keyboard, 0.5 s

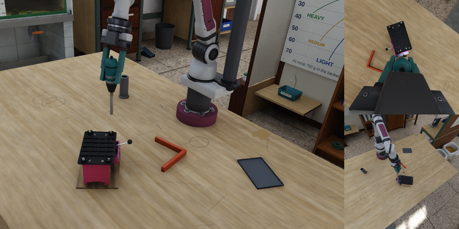R -146 421 940, -11 95 -31, -95 0 31, 37. Camera 699, 5 49 87, 100 -9 0

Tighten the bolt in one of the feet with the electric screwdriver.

> d1 f20 s33 e1 x10
